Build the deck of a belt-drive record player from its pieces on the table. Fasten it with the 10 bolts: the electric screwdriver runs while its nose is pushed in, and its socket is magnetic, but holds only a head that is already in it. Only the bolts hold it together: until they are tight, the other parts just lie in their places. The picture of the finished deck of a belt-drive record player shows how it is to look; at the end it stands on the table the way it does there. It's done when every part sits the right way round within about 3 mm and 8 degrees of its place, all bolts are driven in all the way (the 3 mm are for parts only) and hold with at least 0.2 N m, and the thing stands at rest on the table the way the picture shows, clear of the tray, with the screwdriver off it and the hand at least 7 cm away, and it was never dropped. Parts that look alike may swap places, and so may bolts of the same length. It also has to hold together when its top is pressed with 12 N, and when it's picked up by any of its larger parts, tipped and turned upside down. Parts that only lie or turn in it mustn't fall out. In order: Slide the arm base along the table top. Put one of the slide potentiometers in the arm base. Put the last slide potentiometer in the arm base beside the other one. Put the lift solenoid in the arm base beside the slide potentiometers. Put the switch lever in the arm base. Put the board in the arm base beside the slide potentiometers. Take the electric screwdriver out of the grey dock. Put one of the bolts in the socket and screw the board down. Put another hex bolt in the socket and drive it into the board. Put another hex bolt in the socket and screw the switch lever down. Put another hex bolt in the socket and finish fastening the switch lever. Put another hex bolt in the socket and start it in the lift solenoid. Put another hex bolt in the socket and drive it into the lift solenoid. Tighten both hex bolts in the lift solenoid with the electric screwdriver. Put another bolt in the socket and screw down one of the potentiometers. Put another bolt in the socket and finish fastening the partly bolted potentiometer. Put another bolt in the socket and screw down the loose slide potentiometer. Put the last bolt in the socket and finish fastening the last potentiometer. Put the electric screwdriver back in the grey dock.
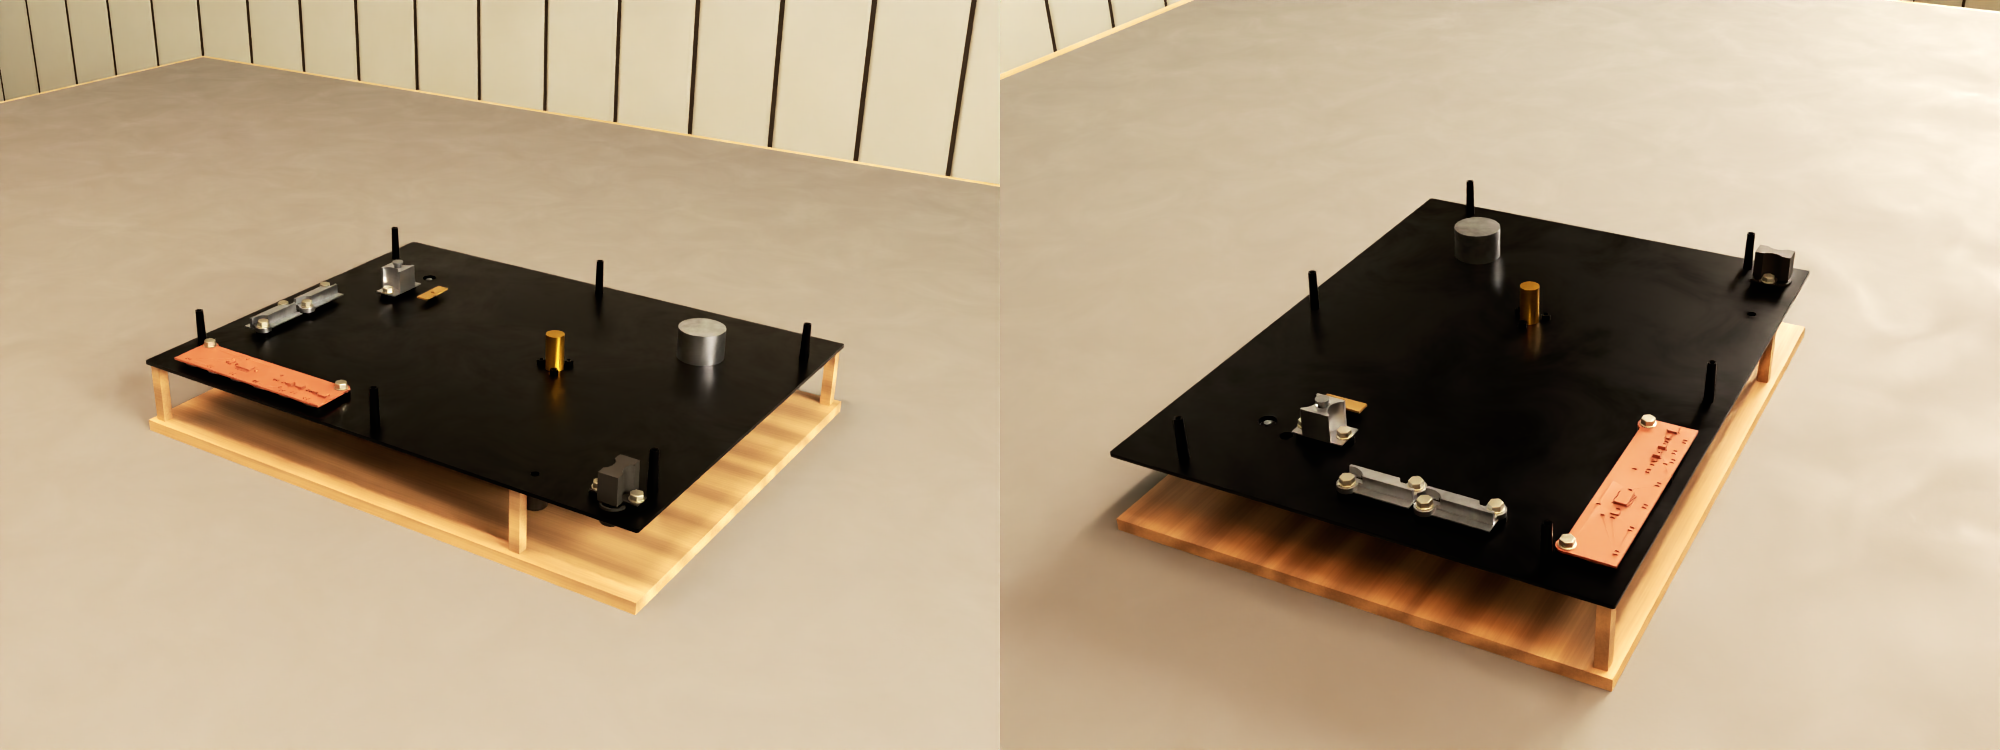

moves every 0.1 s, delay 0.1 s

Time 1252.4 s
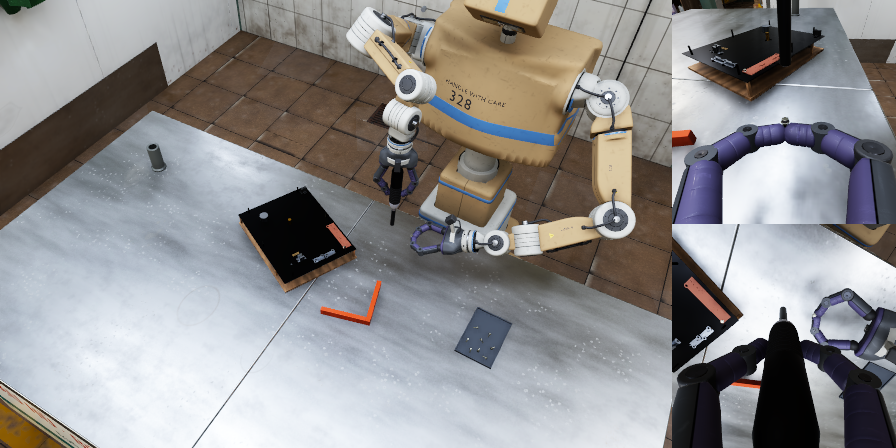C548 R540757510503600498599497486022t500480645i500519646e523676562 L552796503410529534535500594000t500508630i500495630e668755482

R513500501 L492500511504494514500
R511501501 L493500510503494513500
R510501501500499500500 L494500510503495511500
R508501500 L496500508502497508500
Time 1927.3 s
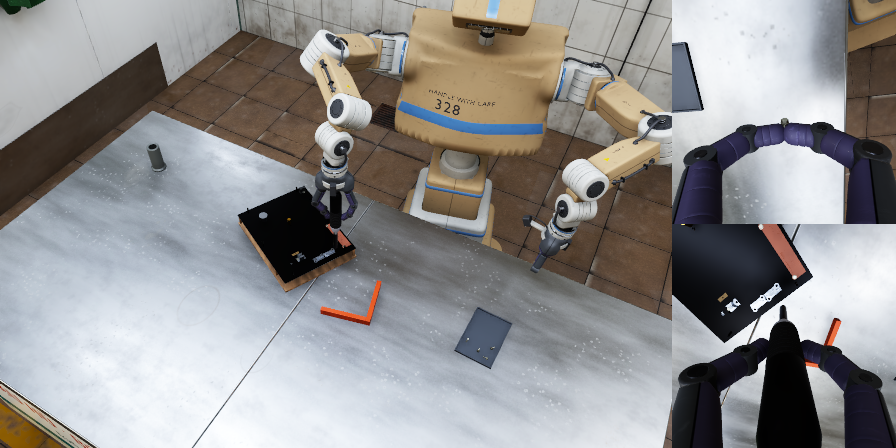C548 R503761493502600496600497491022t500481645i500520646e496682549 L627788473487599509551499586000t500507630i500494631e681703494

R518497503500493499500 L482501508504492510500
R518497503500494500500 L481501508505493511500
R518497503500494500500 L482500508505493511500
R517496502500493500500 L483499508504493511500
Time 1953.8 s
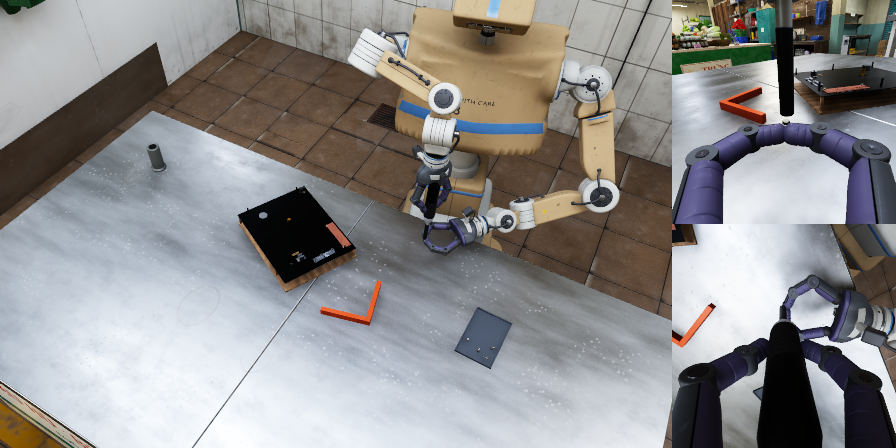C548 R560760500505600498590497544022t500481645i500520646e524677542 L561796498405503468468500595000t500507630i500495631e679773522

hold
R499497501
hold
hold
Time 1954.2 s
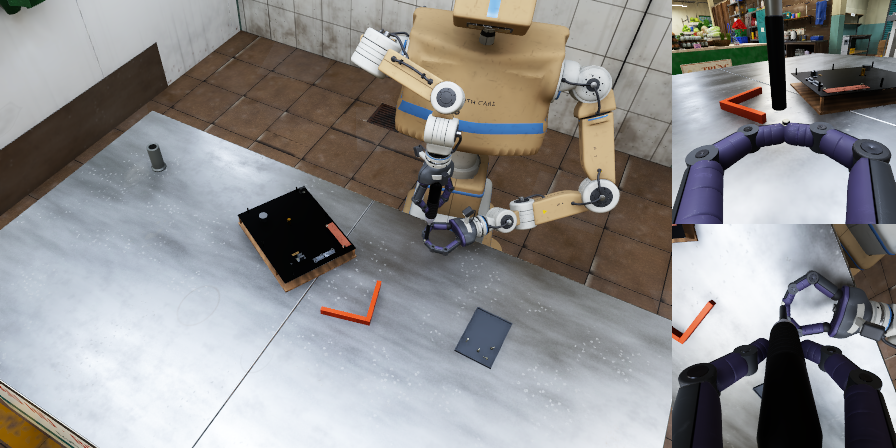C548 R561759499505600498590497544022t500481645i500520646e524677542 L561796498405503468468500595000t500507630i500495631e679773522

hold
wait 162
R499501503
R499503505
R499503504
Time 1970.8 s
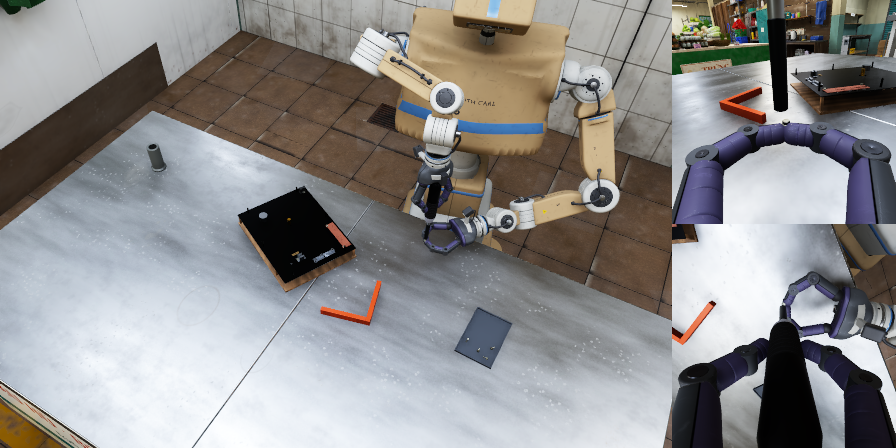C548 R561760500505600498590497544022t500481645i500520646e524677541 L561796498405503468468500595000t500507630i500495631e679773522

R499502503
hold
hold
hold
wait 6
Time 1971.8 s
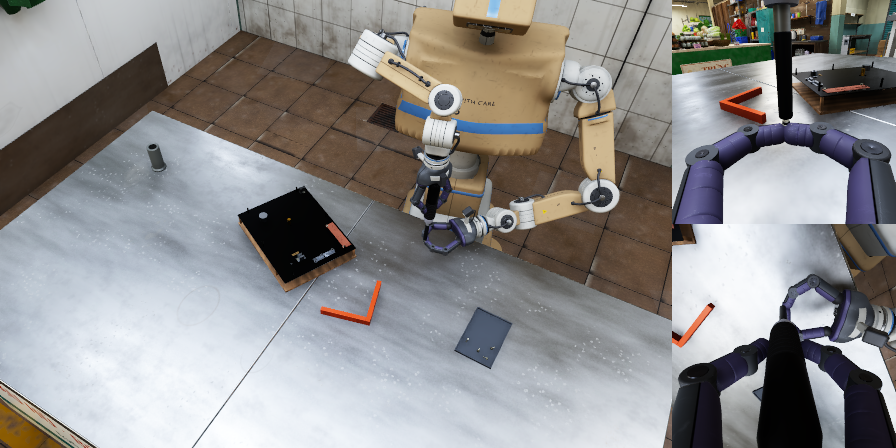C548 R560761500505600498590497544022t500481645i500520646e523678541 L561796498405503468468500595000t500507630i500495631e679773522

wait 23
R500499502
hold
R500500502
R500500501
R500500501
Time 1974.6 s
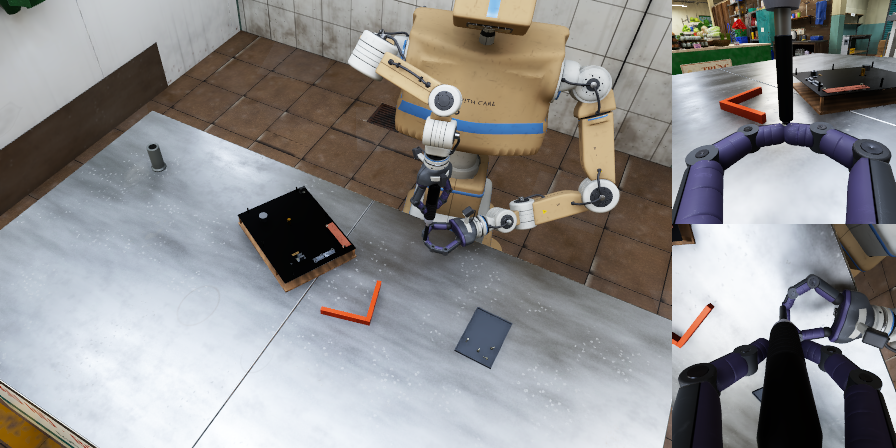C548 R561762500505600498590497544022t500481645i500520646e523678541 L561796498405503468468500595000t500507630i500495631e679773522

R500500502
R500500502
R500498501
hold
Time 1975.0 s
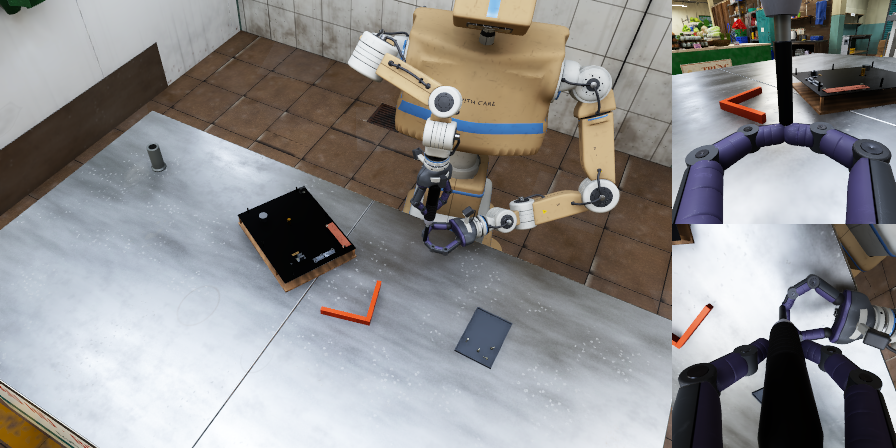C548 R561763500505600498590497544022t500481645i500520646e523679541 L561796498405503468468500595000t500507630i500495631e679773522

hold
R499497502
hold
hold
R500498502
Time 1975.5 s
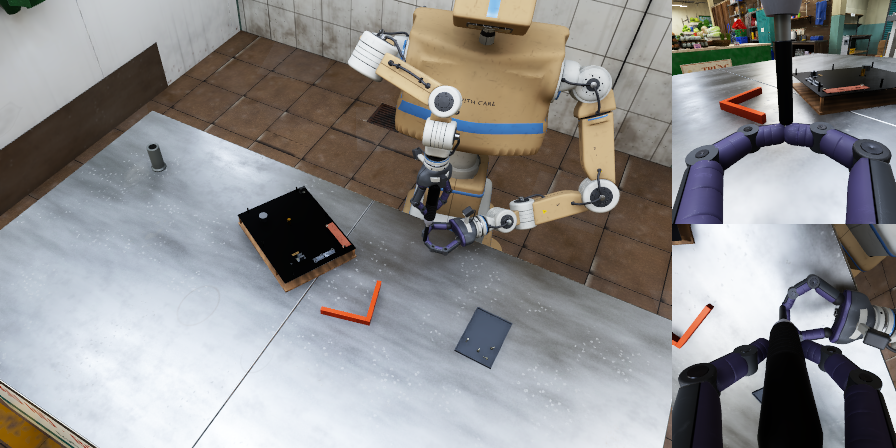C548 R561762500505600498590497544022t500481645i500520646e523678541 L561796498405503468468500595000t500507630i500495631e679773522

R500498502500497500500
R500498502500495500500
R499498501500493500500
R499499501500494500500
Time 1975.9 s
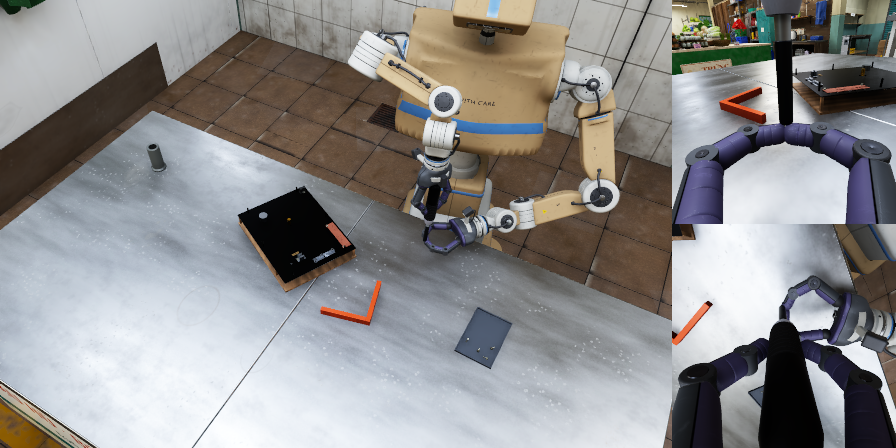C548 R561763500505600498586497550022t500481645i500520646e523678541 L561796498405503468468500595000t500507630i500495631e679773522

R499499501500500500500
R500498501500506500500
R500498501500509500500
R499499502500509500500
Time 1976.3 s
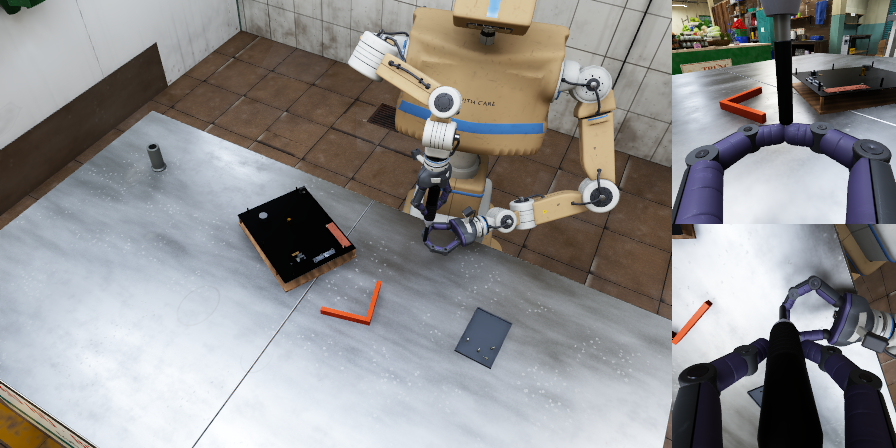C548 R561763500505600498589497545022t500481645i500520646e523679541 L561796498405503468468500595000t500507630i500495631e679773522

R499499502499510500500
R499498502499509500500
R499498502500503500500
R499498501500496500500
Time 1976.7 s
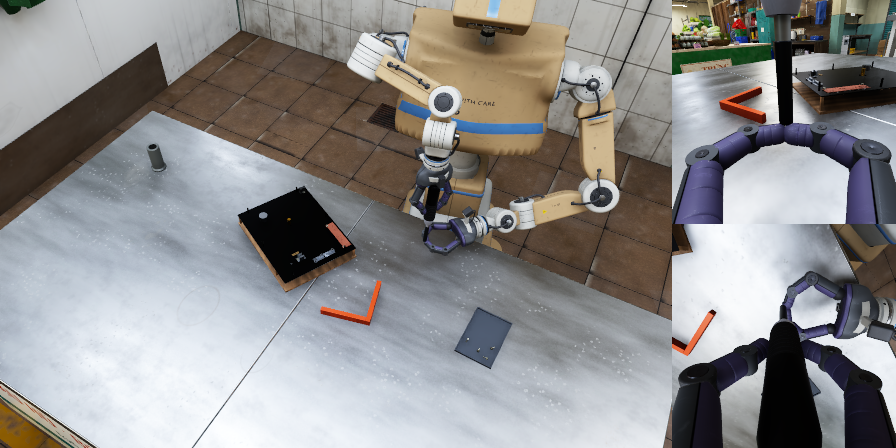C548 R561763500504600497593497536022t500481645i500520646e522679540 L561796498405503468468500595000t500507630i500495631e679773522

R500498501500493500500
R500498502500493500500
hold
hold
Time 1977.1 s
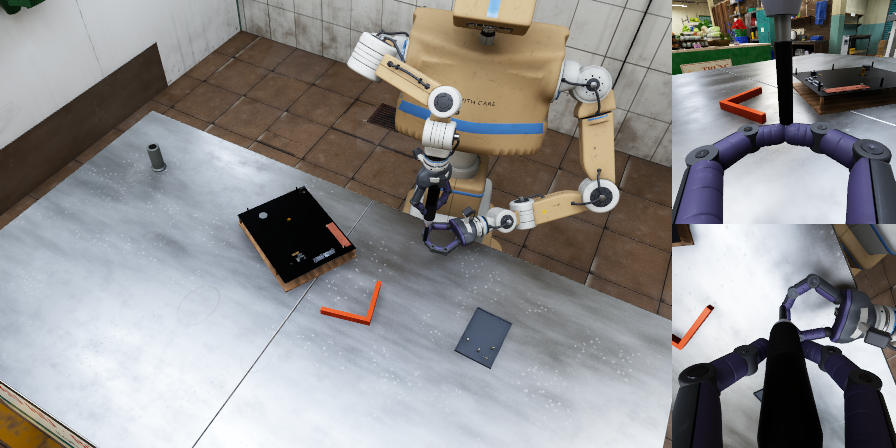C548 R560763500505600498590497544022t500481645i500520646e522679541 L561796498405503468468500595000t500507630i500495631e679773522

R500499501
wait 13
Li500505496
hold
hold
hold
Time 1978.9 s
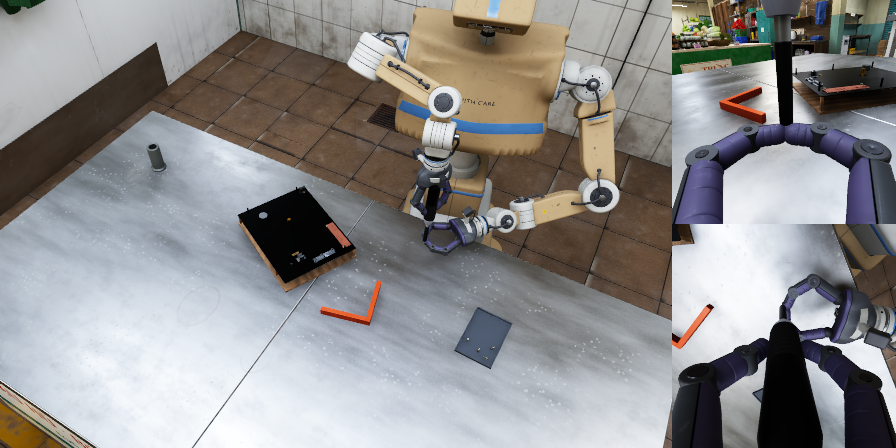C548 R561763500505600498590497544022t500481645i500520646e523679540 L561796498405503468468500595000t500507630i500495630e679773522

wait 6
Li500505497
R500496502
R500493502
R501491500
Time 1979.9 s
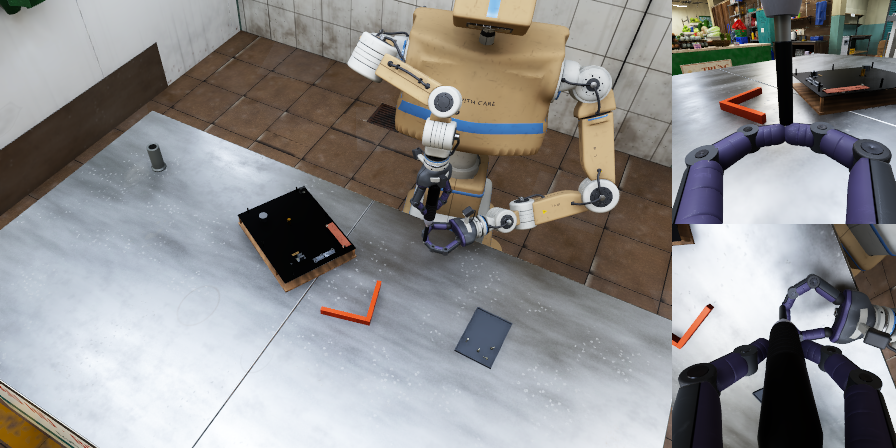C548 R561762500505600498590497544022t500481645i500520646e523679541 L561796498405503468468500595000t500507630i500495630e679773522

R501490497
R501492498 L500499501
Lt500497498i500505497
Lt500496498i500506497
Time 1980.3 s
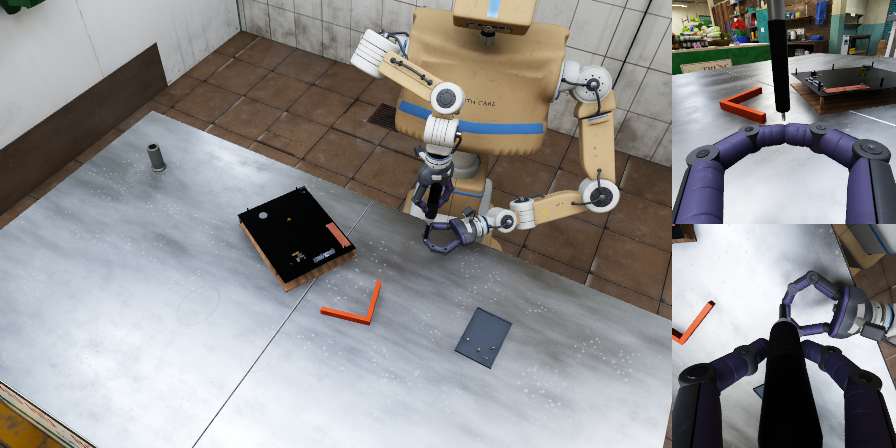C548 R561760499505600498590497544022t500481645i500520646e524678541 L561796498405503468468500595000t500506630i500496630e679773522

Li500506496
Lt500495497i500507496
L500499501
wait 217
R498498501 L501498502
R491498501500502500500 L509497505
R483499501500505500500 L519495508
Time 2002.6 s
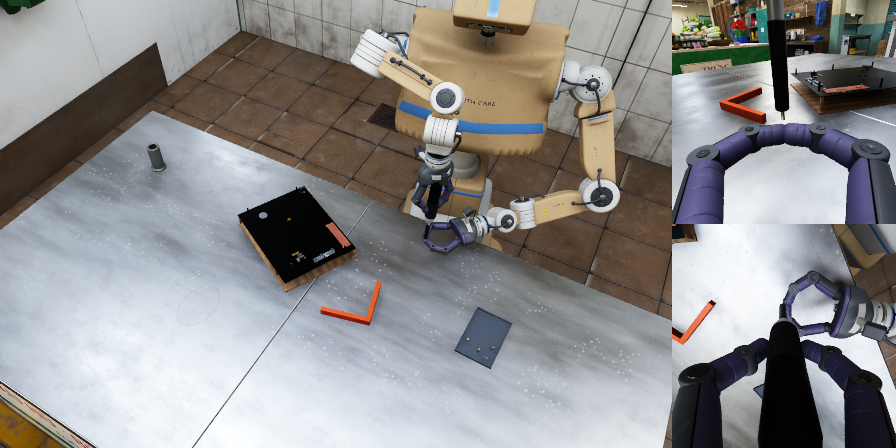C548 R560760499505600498590497543022t500481645i500520646e523678541 L563796499405503468468500595000t500506630i500496630e681773523

R474500501500508500500 L529492511
R467500500500511500500 L537490514
R463500499500512500500 L541488516
R463499499500511500500 L538487516e536484506
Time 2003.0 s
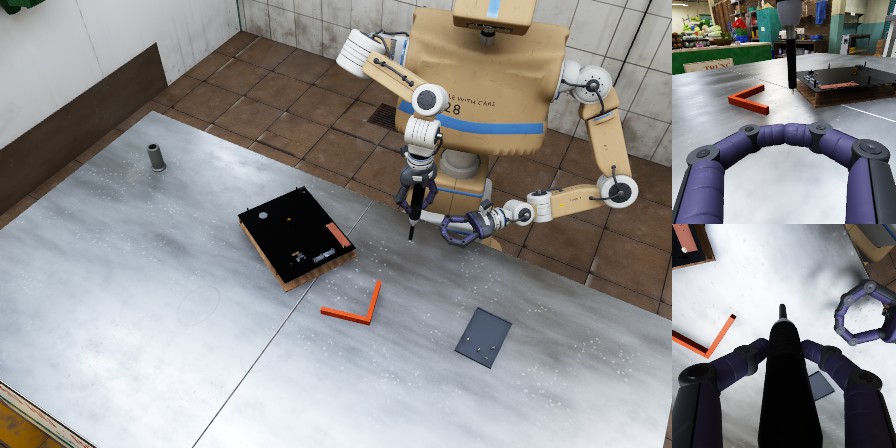C548 R547760498504600497596496529022t500481645i500520646e513678543 L578792504405504468468500595000t500506630i500496630e696769525

R462499499500511500500 L529489512
R463499499500511500500 L518492508
R463499499500511500500e483501507 L508496505
R462499498500512501500
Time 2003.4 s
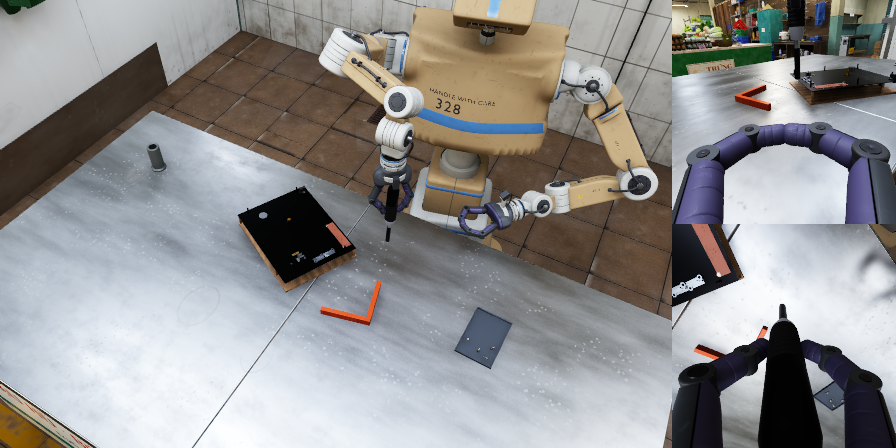C548 R531761498504600497599496513022t500481645i500520646e504679546 L587789507405503468468500595000t500506630i500496630e704765527

R463500499500512501500
R463501499500511500500
R462501499499511500500
R462501498499512500500
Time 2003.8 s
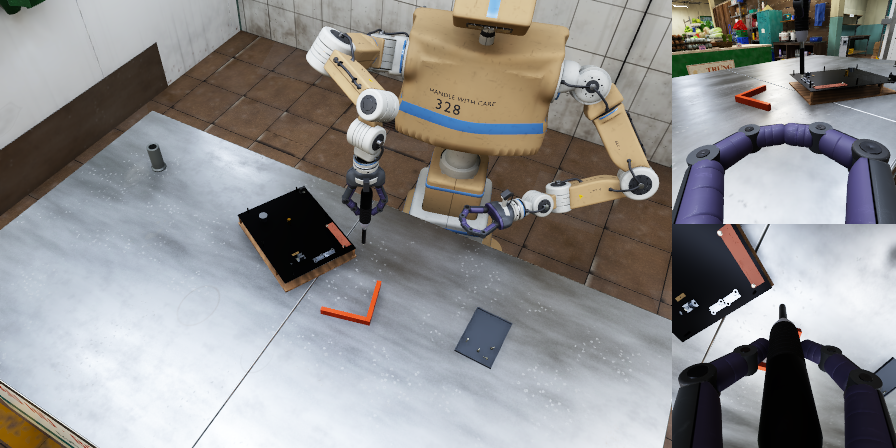C548 R518762497504600496600496498022t500481645i500520646e499680548 L587789507405503468468500595000t500506630i500496630e704765527

R463501498500512500500
R465500498500511501500
R465500498499511501500
R465500499499511500500
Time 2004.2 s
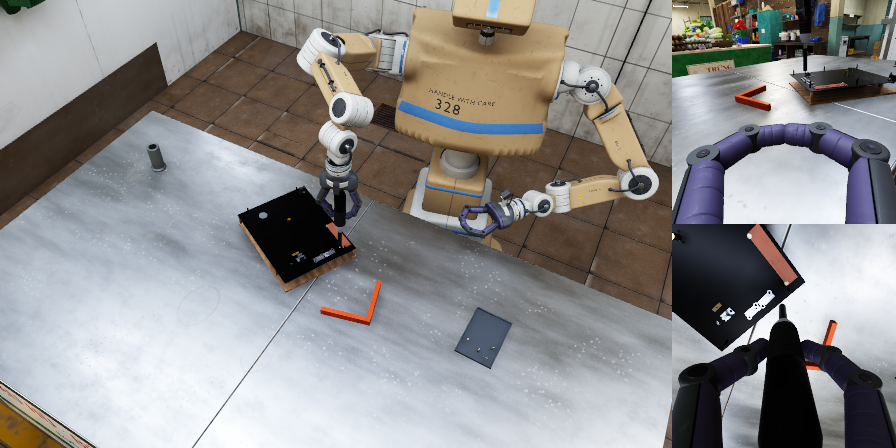C548 R500763495503600495598496479022t500481645i500520646e492683551 L587789507405503468468500595000t500506630i500496630e704765527

R464500500500511500500
R463500500500512501500
R467501500499511501500e499504498
R472504501499509500500
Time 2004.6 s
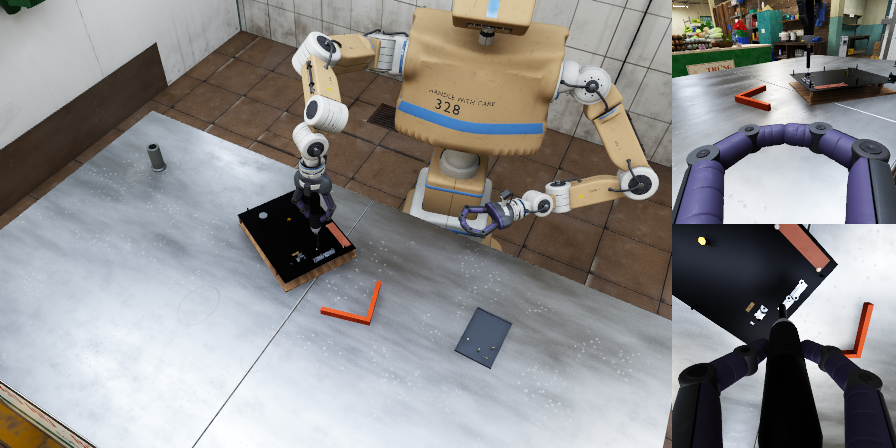C548 R485764495502600495593496463022t500481645i500520646e490686551 L586789507405503468468500595000t500506630i500496630e704765527

R482506501499506500500
R492507501500503501500
R499504501500501501500
R501500501
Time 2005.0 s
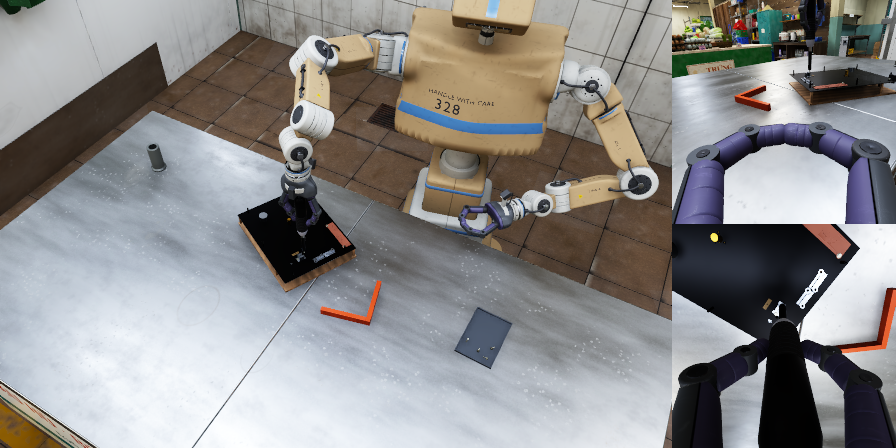C548 R480767495502600494591496458022t500481645i500520646e489688551 L586789507405503468468500595000t500506630i500496630e704765527

hold
hold
hold
hold
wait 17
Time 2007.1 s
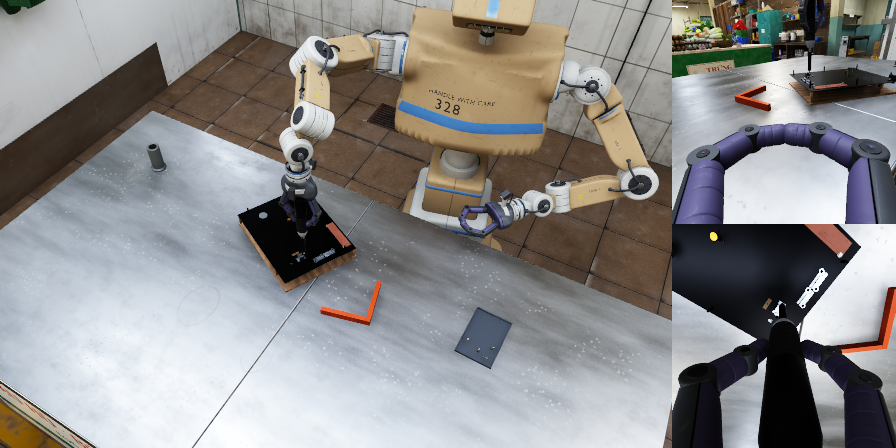C548 R480767495502600494591496458022t500481645i500520646e489688551 L586789507405503468468500595000t500506630i500496630e704765527

hold
hold
hold
hold
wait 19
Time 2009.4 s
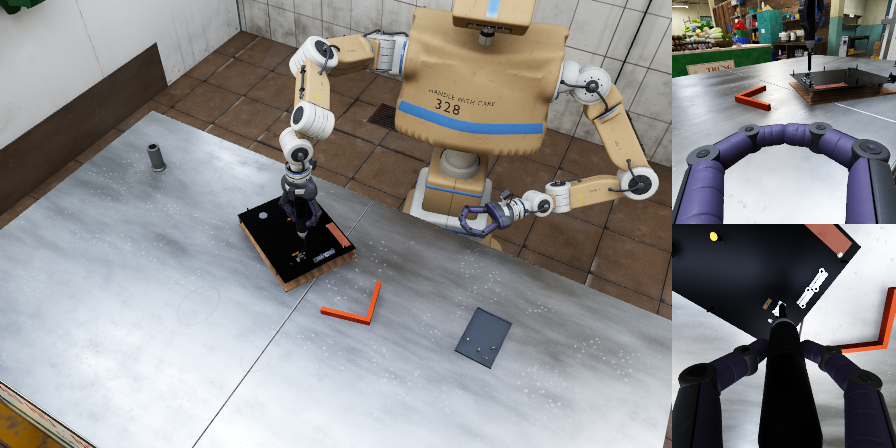C548 R480767495502600494591496458022t500481645i500520646e489688551 L586789507405503468468500595000t500506630i500496630e704765527

hold
hold
hold
hold
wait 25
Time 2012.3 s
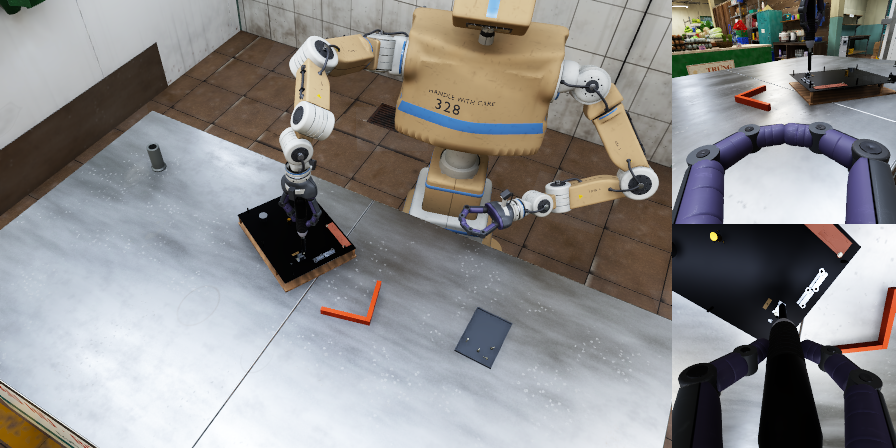C548 R480767495502600494591496458022t500481645i500520646e489688551 L586789507405503468468500595000t500506630i500496630e704765527

hold
hold
hold
hold
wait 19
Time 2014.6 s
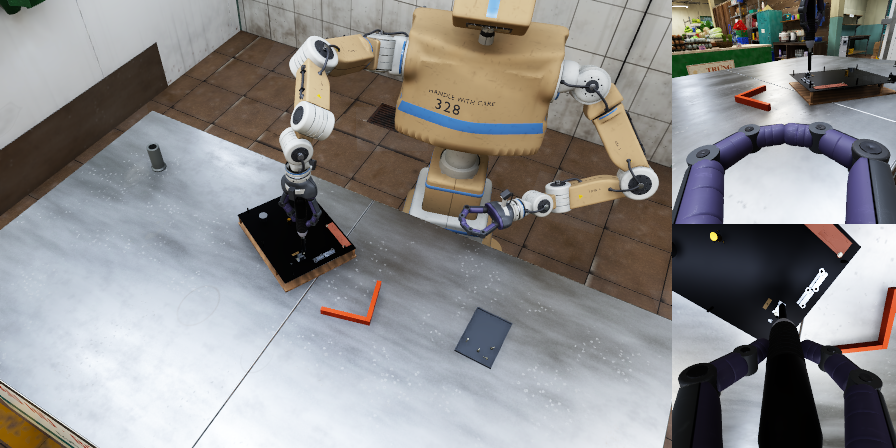C548 R480767495502600494591496458022t500481645i500520646e489688551 L586789507405503468468500595000t500506630i500496630e704765527

hold
hold
hold
hold
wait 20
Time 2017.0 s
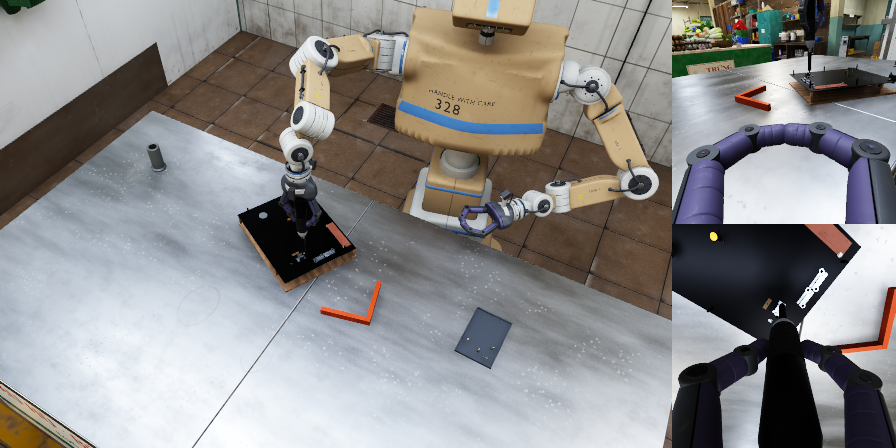C548 R480767495502600494591496458022t500481645i500520646e489688551 L586789507405503468468500595000t500506630i500496630e704765527

hold
hold
hold
hold
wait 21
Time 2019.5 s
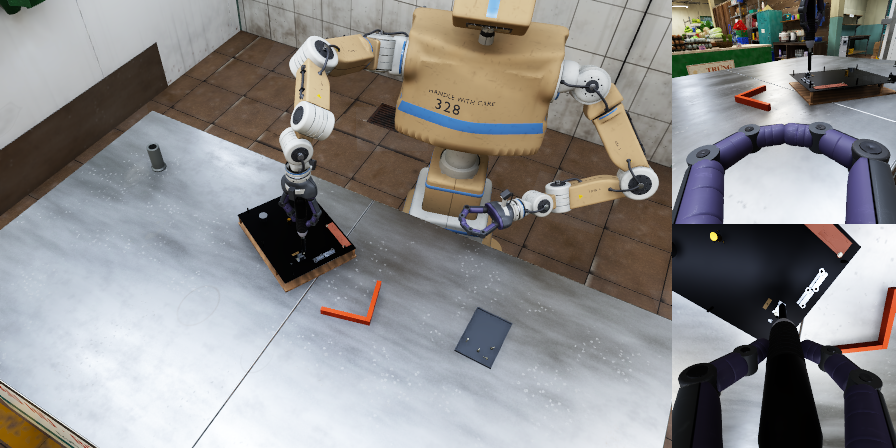C548 R480767495502600494591496458022t500481645i500520646e489688551 L586789507405503468468500595000t500506630i500496630e704765527

hold
hold
hold
hold
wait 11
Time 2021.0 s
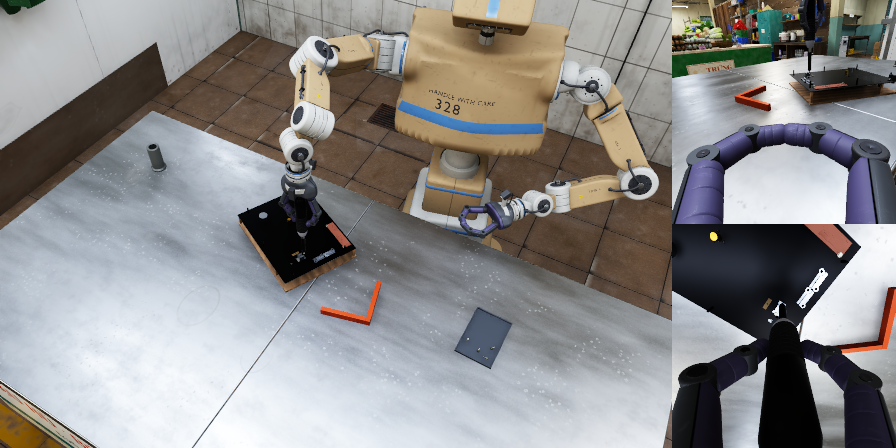C548 R480767495502600494591496458022t500481645i500520646e489688551 L586789507405503468468500595000t500506630i500496630e704765527

hold
hold
hold
hold
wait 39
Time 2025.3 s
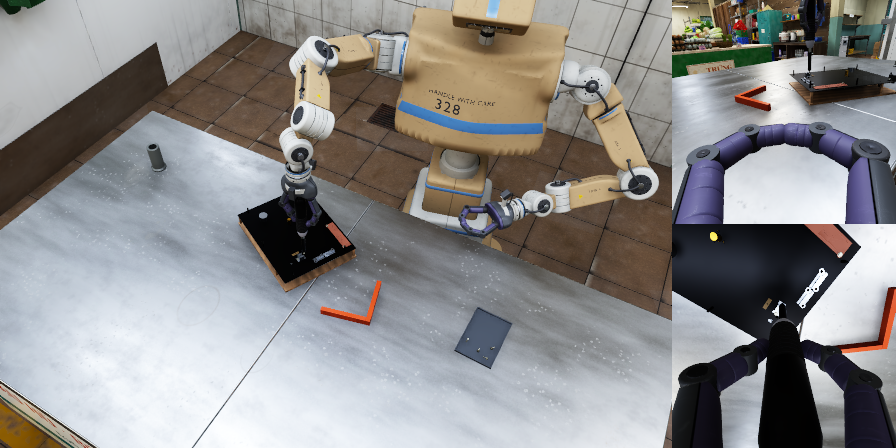C548 R480767495502600494591496458022t500481645i500520646e489688551 L586789507405503468468500595000t500506630i500496630e704765527

hold
hold
hold
hold
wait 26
